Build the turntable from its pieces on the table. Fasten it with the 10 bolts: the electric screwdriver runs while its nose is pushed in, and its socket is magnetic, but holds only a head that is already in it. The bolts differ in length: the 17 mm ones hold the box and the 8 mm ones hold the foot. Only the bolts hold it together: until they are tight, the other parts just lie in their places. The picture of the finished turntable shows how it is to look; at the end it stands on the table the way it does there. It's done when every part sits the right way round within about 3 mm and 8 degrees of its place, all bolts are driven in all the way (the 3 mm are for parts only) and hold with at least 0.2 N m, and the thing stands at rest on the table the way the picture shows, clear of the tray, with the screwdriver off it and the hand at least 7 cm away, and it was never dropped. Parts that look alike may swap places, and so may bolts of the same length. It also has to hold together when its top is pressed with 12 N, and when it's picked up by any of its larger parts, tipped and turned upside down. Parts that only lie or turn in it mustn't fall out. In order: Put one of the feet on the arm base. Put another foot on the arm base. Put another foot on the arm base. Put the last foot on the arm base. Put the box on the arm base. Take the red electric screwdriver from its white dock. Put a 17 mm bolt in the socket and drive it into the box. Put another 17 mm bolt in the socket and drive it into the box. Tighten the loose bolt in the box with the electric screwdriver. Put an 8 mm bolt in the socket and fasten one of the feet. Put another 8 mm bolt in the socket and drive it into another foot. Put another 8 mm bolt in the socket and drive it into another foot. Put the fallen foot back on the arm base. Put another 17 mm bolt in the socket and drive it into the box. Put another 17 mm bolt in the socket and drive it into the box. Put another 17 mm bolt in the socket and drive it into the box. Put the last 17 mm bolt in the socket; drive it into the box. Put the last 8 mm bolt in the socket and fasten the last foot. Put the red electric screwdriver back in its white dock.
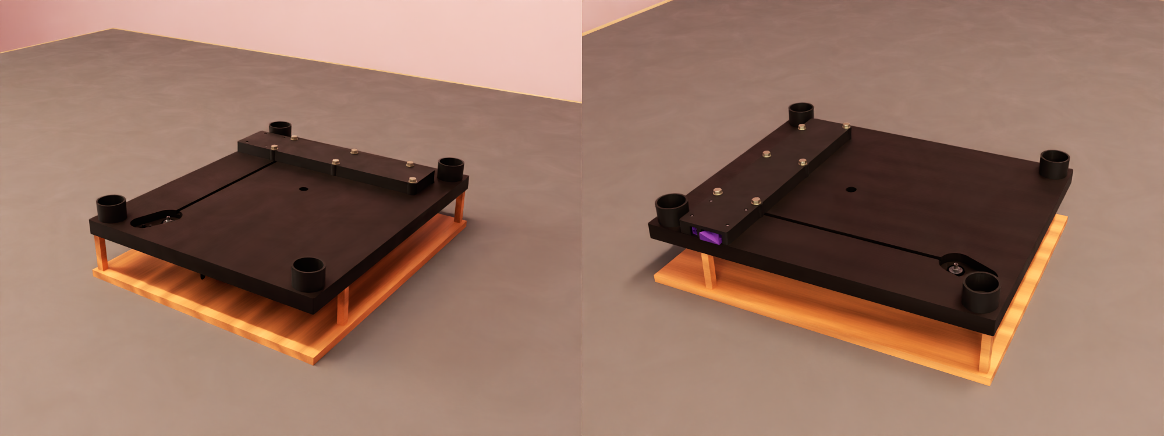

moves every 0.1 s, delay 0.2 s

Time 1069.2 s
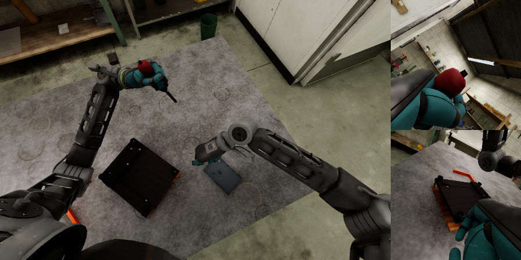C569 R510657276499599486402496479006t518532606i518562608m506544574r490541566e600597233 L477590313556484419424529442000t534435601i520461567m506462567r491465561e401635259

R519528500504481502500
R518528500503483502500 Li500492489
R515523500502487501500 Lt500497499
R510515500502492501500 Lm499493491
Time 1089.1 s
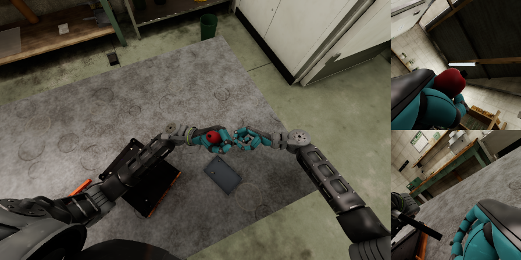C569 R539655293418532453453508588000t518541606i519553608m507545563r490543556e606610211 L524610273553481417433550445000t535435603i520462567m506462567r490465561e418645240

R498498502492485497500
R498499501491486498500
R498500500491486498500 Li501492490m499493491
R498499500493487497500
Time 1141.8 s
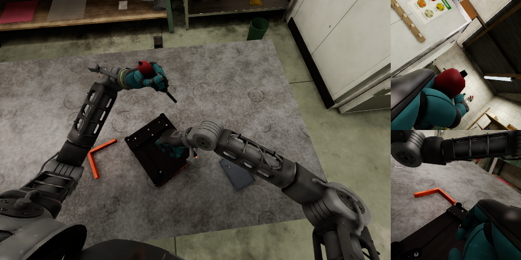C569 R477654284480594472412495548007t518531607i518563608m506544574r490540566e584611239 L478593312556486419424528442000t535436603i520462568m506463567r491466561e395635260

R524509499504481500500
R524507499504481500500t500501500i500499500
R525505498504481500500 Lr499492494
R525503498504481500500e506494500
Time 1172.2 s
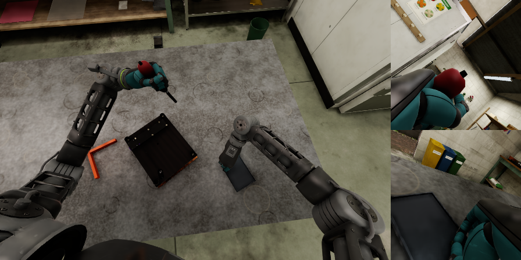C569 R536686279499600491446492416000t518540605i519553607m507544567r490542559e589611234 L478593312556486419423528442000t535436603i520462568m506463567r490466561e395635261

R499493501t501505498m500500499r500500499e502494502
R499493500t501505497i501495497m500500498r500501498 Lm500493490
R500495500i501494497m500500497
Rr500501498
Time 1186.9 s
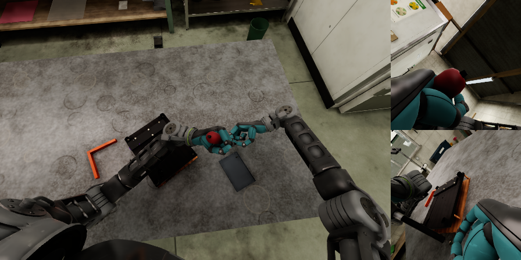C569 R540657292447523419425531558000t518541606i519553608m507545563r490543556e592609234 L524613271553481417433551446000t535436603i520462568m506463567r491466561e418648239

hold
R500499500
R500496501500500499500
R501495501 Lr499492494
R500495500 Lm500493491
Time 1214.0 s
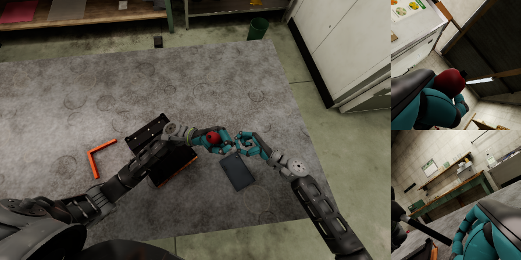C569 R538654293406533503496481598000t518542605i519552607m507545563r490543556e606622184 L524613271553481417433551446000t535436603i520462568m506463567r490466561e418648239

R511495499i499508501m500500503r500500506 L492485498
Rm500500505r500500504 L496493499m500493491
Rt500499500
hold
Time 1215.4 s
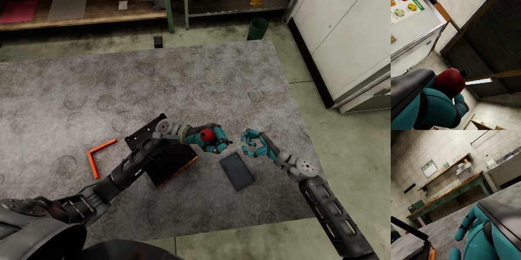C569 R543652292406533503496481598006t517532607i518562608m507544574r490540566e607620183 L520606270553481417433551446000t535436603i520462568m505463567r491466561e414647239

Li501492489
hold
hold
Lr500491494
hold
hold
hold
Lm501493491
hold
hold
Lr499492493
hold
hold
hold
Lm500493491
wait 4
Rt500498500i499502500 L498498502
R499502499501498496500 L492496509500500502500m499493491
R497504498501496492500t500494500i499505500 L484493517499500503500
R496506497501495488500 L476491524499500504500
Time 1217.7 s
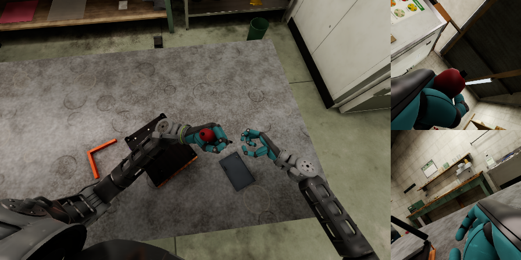C569 R543652292406533503496481598007t517532606i518563608m507544574r490540566e607620183 L519605271553481417433551445000t535436603i520462568m506463567r491466561e414647239

R495508496502494485500t499493500i499507499 L471490527499500505500
R495509495503493484500 L469491529498500505500
R494509494503493484500t499493500i499507500 L469490531498501505500
R495509494503493484500 L468490533498501505500m500493490e480489521
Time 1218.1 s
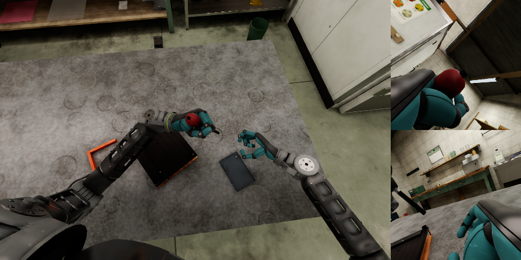C569 R542656290414550497484480597018t517524606i517570608m507544574r490540566e610616185 L509602281554482418430545444000t535436603i520462568m505463567r491466561e408645244

R495508495504493484500t499494501i499507501 L467490535498500505500
R494509495505492485500t499495501 L466491535498500505500
R493509494505492485500t499494504i499506505 L466490534498501505500m501493491
R494509494506493485500t499495505i499504506 L468490533498501505500
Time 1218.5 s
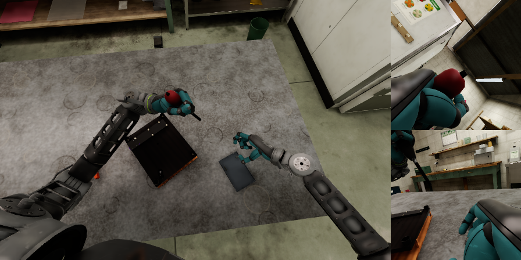C569 R540660287429569491470480593028t516517607i516577608m507544574r490540566e613611188 L495598296555483418427537443000t535436603i520462568m505463567r491466561e400640251

R494508494507493485500t500495507i500506509 L471490532499500505500e486484520
R494509494507493486500t500495507i500504506 L476492526499500504500
R493509494507493486500t500496506i500504505 L483494518499500503500
R494509493508493486500t500497505 L492497508
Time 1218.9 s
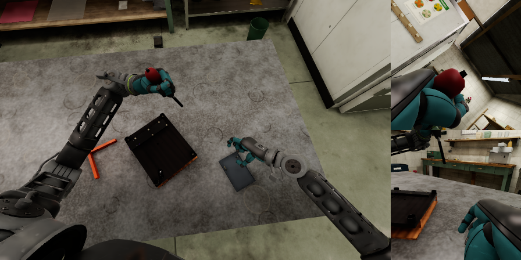C569 R538665285447584492455480587039t515511614i515585617m507544574r490540566e615608191 L482594310556485419424530442000t535436603i520462568m506463567r491466561e393634259

R496509492509493486500 L498499502
R496510491509493487500i500500501
R494511492509493487500
R494511492510493488500
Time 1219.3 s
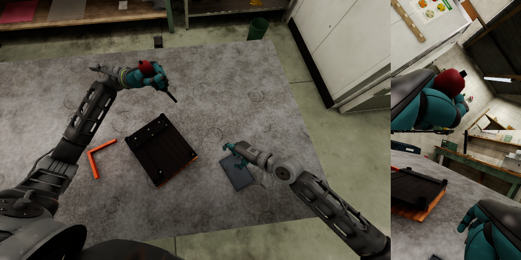C569 R536670282466594498443481580044t515507620i515588620m507544574r490540566e616607192 L478593313556485419424528442000t535436603i520462568m506463567r491466561e392632262

R494510492510493489500
R496508493508495491500 Lm500493491
R496505496506496493500
R498503499
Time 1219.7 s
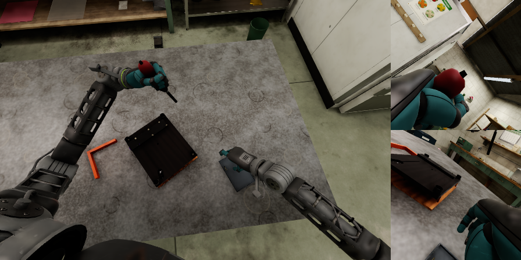C569 R535674279482598509432481570044t515507620i515588621m507544574r490540566e615608191 L478593313556485419424528442000t535436603i520462568m506463567r491466561e392632262

hold
hold
hold
hold
hold
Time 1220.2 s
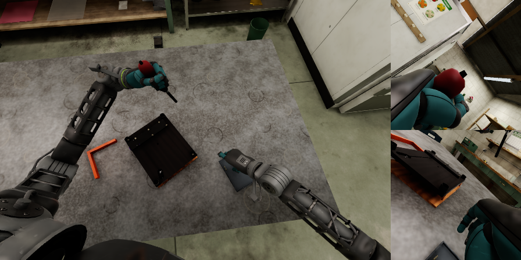C569 R534675278486598513429481568044t515507620i515588621m507544574r490540566e614609191 L478593313556485419424528442000t535436603i520462568m506463567r491466561e392632262

hold
hold
hold
Lm499493491
hold
hold
hold
hold
Lm500493491r499491494
hold
hold
Lm501493490
hold
hold
hold
hold
Lr500492493
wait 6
Lm500493491
hold
hold
hold
R497500500
R490501501 Lr499492494
R482502502
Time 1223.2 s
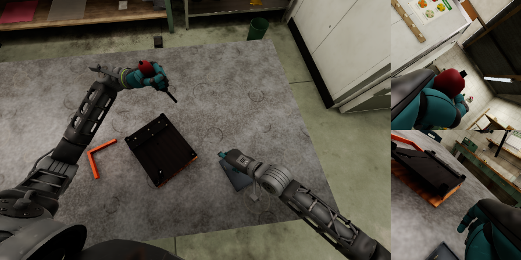C569 R534675278486598513429481568044t515507620i515588621m507544574r490540566e614609191 L478593313556485419424528442000t535436603i520462568m506463567r491466561e392632262

R476504502e490513510
R479507502
R488510501
R498509501
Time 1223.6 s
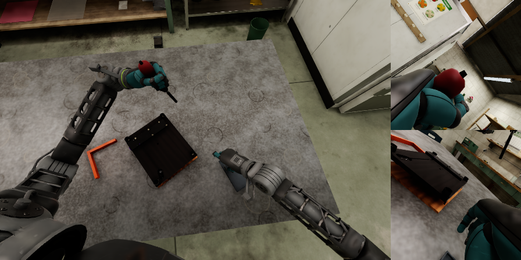C569 R527676279486598512429481568044t515507620i515588621m507544574r490540566e612613193 L478593313556485419424528442000t535436603i520462568m506463567r490466561e392632262

R505506502
R508504503
R509504503 Lm499493491
R508504502t498498500
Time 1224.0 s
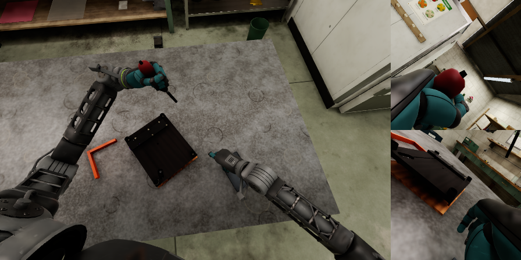C569 R525679280486598512429481568043t516508620i515588621m507544574r490540566e610615195 L478593313556485419424528442000t535436603i520462568m506463567r490466561e392632262

R508502502 Lr499492493
R508500502
R508500503
R506498502 Lm500493490
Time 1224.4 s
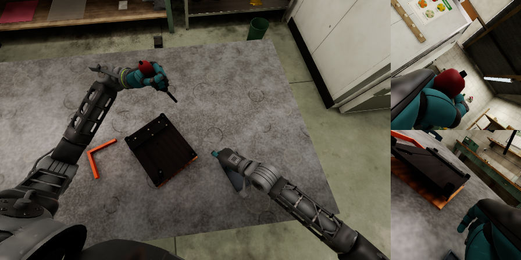C569 R528680281486598512429482568044t515507620i515588621m507544574r490540566e611613195 L478593313556485419424528442000t535436603i520462568m505463567r490466561e392632262

R504494501
R508492500499500499500t500504495i500495493
R517493498495500497500t500505492 Lm501493491
R524496497492500495500t502512488i502489488
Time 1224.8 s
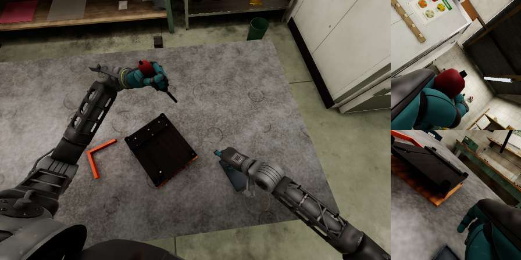C569 R531679281486598512429482568045t515506620i515588621m507544574r490540566e612612194 L478593313556485419424528442000t535436603i520462568m505463567r490466561e392632262

R527499496491500494500t502511491i502489492
R525500497492499495500t502510495i502490495
R520500498493499496500t501509498i501490499 Lr500492494
R513500499495500497500t501509499i501489500
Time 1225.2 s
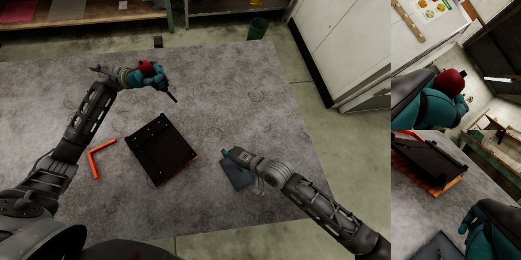C569 R540677279493600503428493569026t516518608i516575609m507544574r490540566e615606194 L478593313556485419424528442000t535436603i520462568m506463567r490466561e392632262

Ri500495500
R501500500t500505500i500496500
Rt499496500i500498499
Rt500501498i502491496m500500498r500500498
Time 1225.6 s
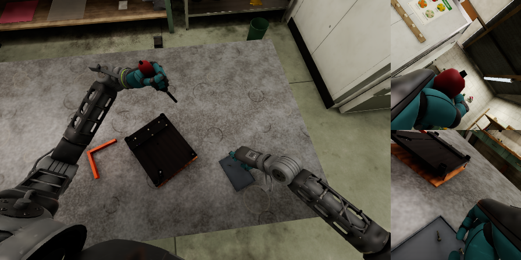C569 R546677278497600496428501569010t517529606i518563608m507544574r490540566e616604195 L478593313556485419424528442000t535436603i520462568m506463567r491466561e392632262

Rt501509495i503487493m500500497r500500497
Rt502515494i503486493m500500497r500500497
Ri501493497m500500497r500500497
Rt499495503i498512506m499500503r500500503
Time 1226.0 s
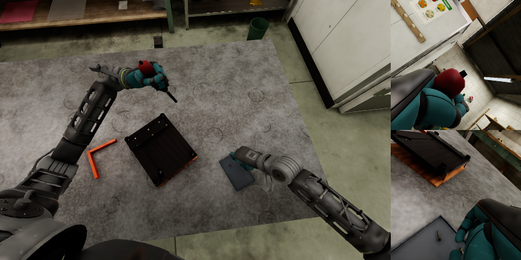C569 R546677278497600496428501569003t517532604i520555604m507544572r490541564e616604195 L478593313556485419424528442000t535436603i520462568m506463567r491466561e392632262

Lm500493491
Rt500494504i498509504m500500504
Rt500498502
Rt500499501
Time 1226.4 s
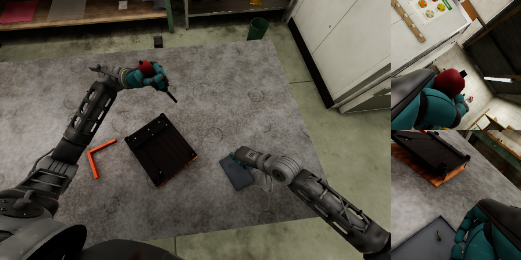C569 R546677278497600496428501569002t518535604i519559606m506544573r490540565e616604195 L478593313556485419424528442000t535436603i520462568m506463567r491466561e392632262

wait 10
Lm499493490
hold
hold
Lr499492493
hold
Lm500493491
hold
hold
Lm501493491
hold
hold
hold
hold
hold
hold
hold
hold
Lm500493491r500491494
hold
hold
R500500501500498500500
R499500501500494500500
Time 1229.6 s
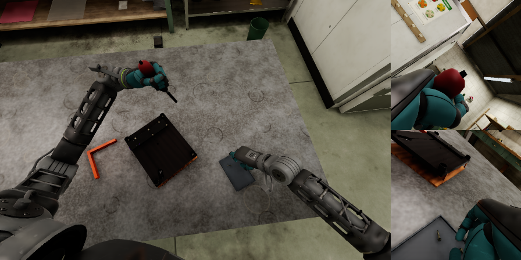C569 R546677278497600496428501569006t518532606i518561607m506544574r490540566e616604195 L478593313556485419424528442000t535436603i520462568m506463567r491466561e392632262

R497500501501489500500
R496499501501484500500
R495499501500482501500 Lr499492493
R495500501500481501500
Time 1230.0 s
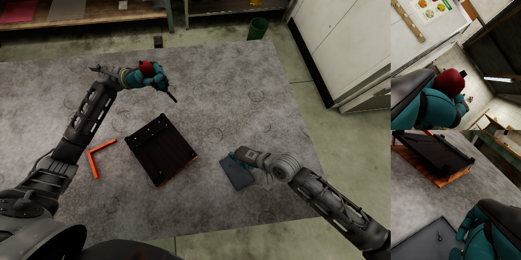C569 R546677279497600496422500563006t518532606i518561607m506544574r490540566e616604196 L478593313556485419424528442000t535436603i520462568m506463567r491466562e392632262

R495500501501481501500e496500515
R495499501501482501500
R495499501500482500500
R495500501500481500500
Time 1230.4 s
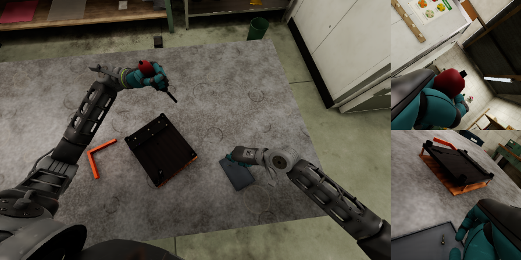C569 R544677279497600496408499539006t518532606i518561607m506544574r490540566e615604202 L478593313556484419424528442000t535436603i520462568m506463567r491466561e392632262

R494500501500481500500
R495500501500482500500
R496500501500482501500
R497500501500482501500
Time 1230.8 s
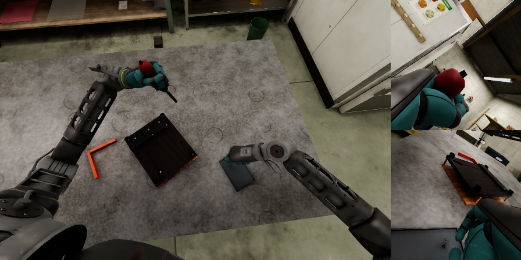C569 R542677279498600496401498512006t518532606i518561607m506544574r490540566e612605208 L478593313556485419424528442000t535436603i520462568m506463567r491466561e392632262

R496500501500482500500
R495500501500482500500
R495500500500481500500
R496500500500481500500e489498519
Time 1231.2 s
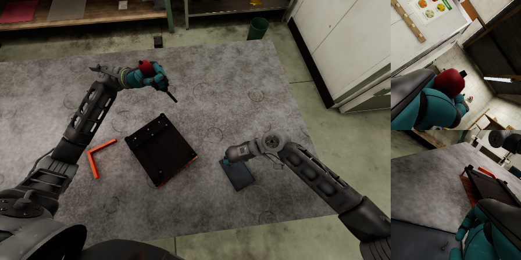C569 R540677279498600495401497485006t518532606i518561607m506544574r490540566e608606215 L478593313556484419424528442000t535436603i520462568m506463567r491466561e392632262

R496500501499482500500
R496500501499482500500
R495500500500481501500
R495501500500481501500 Li502492490m499493491
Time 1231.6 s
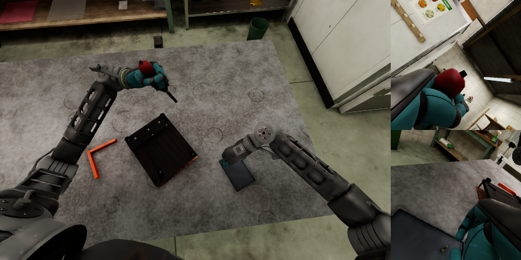C569 R538677279499600495409497458006t518532606i518561607m506544574r490541566e603607223 L478593313556484419424528442000t535436603i520462568m506463567r491466561e392632262

R496501501500482500500
R496500501500482500500
R496499501499482500500
R495499501499482500500e486495517
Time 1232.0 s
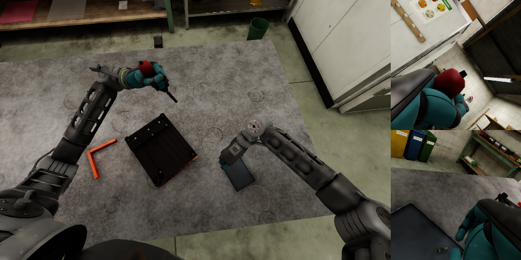C569 R536678279499600494424496435006t518532606i518561607m506544574r490540566e598607229 L478593313556484419424528442000t535436603i520462568m505463567r491466561e392632262

R495500501500481500500 Lm500493490
R496500501500481500500 Li501492489
R496499500500484500500
R496500500500487500500
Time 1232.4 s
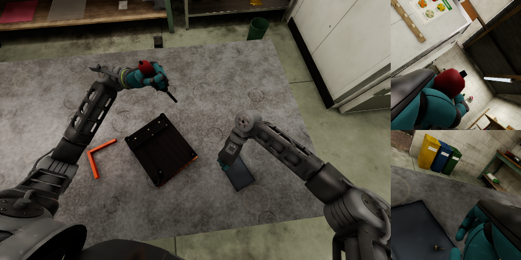C569 R535677280501600493445495416006t518532606i518561607m506544574r490541566e592605236 L478593313556485419424528442000t535436603i520462568m505463567r491466561e392632262

R497500500500491500500 Lm501493491
hold
hold
hold
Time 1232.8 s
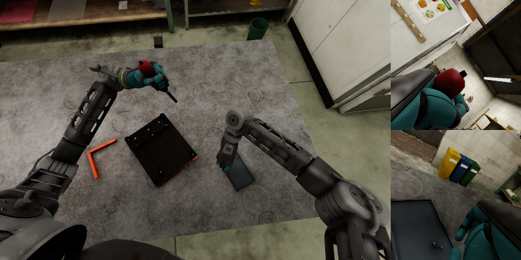C569 R533677280502600493463495407006t518532606i518561607m506544574r490541566e588605240 L478593313556485419424528442000t535436603i520462568m505463567r491466561e392632262

hold
hold
hold
hold
hold
Li501492489
Lm500493491
hold
hold
hold
hold
hold
hold
hold
hold
Lm499493490
hold
hold
hold
hold
Lm500493491
hold
hold
Lm501493491
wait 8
R501501499
R504506497
R507511495499501500500 Lr499491494
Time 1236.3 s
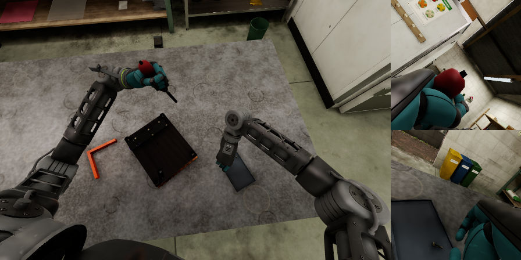C569 R533677280502600494463495407006t518532606i518561607m506544574r490540566e588605240 L478593313556485419424528442000t535436603i520462568m506463567r491466561e392632262

R509516493
R509517493500501500500 Lm500493490
R506514496
R502509499
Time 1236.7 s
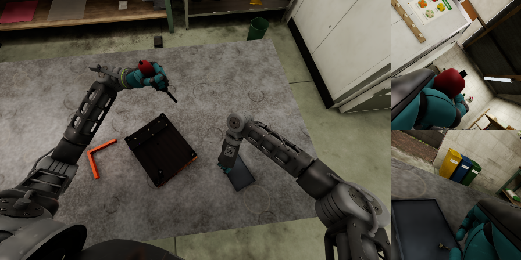C569 R536681278502600493463494407006t518532606i518561607m506544574r490541566e589607238 L478593313556485419424528442000t535436603i520462568m506463567r490466562e392632262

R499506501
R498504501
R499503501
hold
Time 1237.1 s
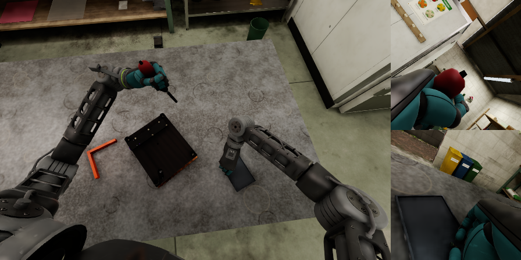C569 R537686277502600493462494408005t518533606i518561607m506544574r490541566e589608237 L478593313556485419424528442000t535436603i520462568m506463567r490466562e392632262

Lr500492493
R499502499t499498502
Rt499498503
Ri499501501 Li500492489
Rt499497503 Lm499493491
Rt499499501i500499500
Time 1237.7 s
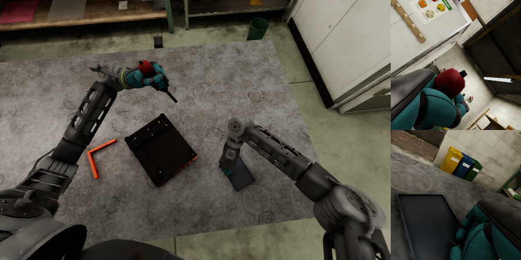C569 R537686277502600493462495408004t518534605i518561607m506544574r490541566e588609237 L478593313556485419424528442000t535436603i520462568m506463567r491466561e392632262

R499504499t500502500i501497499m500500499r500500499 Li501492489
Rt500504499i501495498m500500497r500500497
R499505499t500505498i501494497
Rt500504499m500500497r500500497 Lm500493490
R500504498t500503500i500497499m500500497r500500497 Lr499492493
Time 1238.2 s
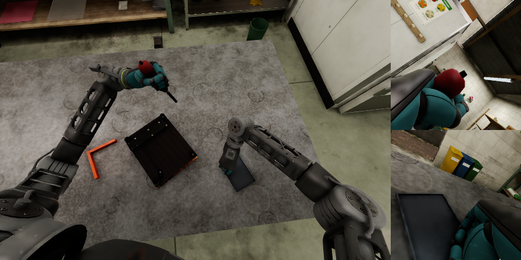C569 R537686277502600494462495408000t518536604i519558606m506544572r490541564e588609237 L478593313556485419424528442000t535436603i520462568m505463567r491466561e392632262

Ri500499501m500500497 Lm501493491
R501504499t500501501i500499501m500500497r500500497
Rt500501501i500498501m500500497 Li502492489
R500503498t500502501m500500497r500501497
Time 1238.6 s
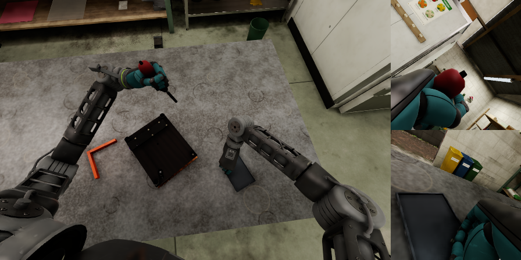C569 R537687277502600493462494408000t518540603i519555605m507544569r490541561e588609237 L478593313556485419424528442000t535436603i520462568m505463567r490466561e392632262

R500503498500501500500m500500497r500501497
R501503498i500497500m500500497
R501502498t501503500m500501498r500501498
Rt501503499
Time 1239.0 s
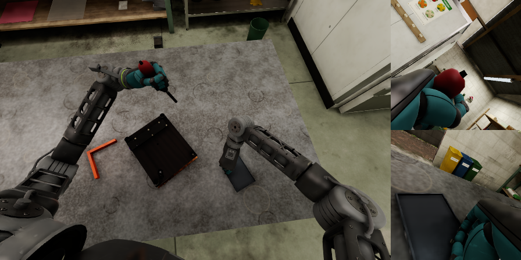C569 R537687277502600493461494408000t518540604i519554605m507544565r490542557e588609237 L478593313556485419424528442000t535436603i520462568m506463567r490466561e392632262

R500501499t501504499i501497499m500501499r500501499
Rr500501500 Li501492489
R500501499
Lr499492494
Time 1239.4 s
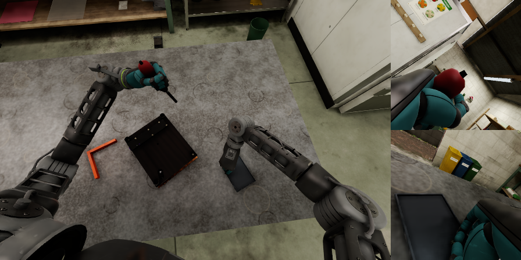C569 R537686277502600493461494408000t518541604i519554606m507545563r490543556e588609237 L478593313556485419424528442000t535436603i520462568m506463567r490466561e392632262

Rt500501500i500498500m500500502r500500501
Rm500499503r500499502
Rm500499503r500499503
Ri500498499
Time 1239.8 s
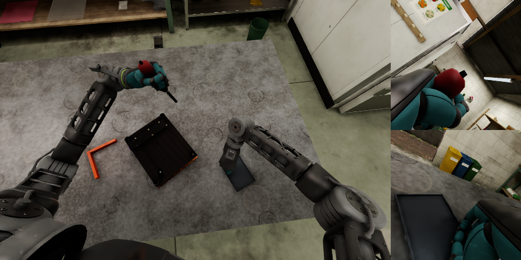C569 R537686277502600493461494408000t518541604i520554606m507545564r490543556e588609237 L478593313556485419424528442000t535436603i520462568m506463567r490466561e392632262

Rm500500501
Rm500500501
R500501500r500499501
R500500500 Lr500492494
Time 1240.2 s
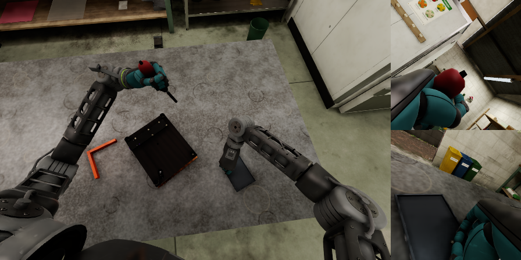C569 R537686277502600493461494408000t518540605i519554606m507544566r490542559e588609237 L478593313556485419424528442000t535436603i520462568m506463567r490466561e392632262

hold
R501499500 Lm500493490
R501497500t500502500e502496502
R500495500
R499494501
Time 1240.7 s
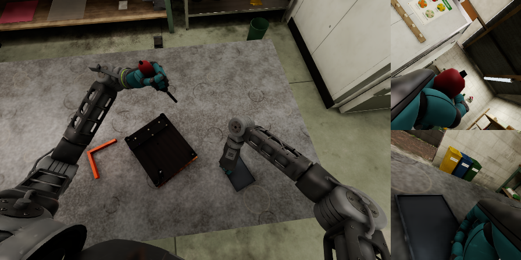C569 R537686277502600493461494408000t518540605i519554607m507544566r490541560e589609237 L478593313556485419424528442000t535436603i520462568m506463567r491466561e392632262

R499493501t500503499i500497499
R500493500t501504498i501496498m500500499r500501499
R501495500i501495498r500501498 Lr499492493
Rt501505497i501495497m500501498r500501498
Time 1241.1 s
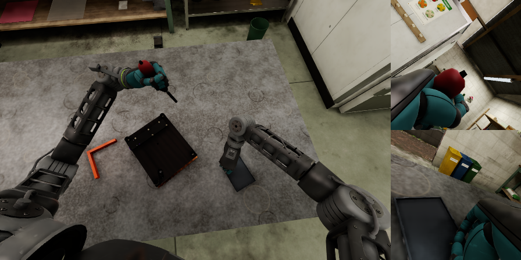C569 R537684277501600493461494408000t518541605i519554607m507544566r490541560e590607237 L478593313556485419424528442000t535436603i520462568m506463567r491466561e392632262

Rm500501498r500501498
Rm500501498r500501498
hold
Rm500500499
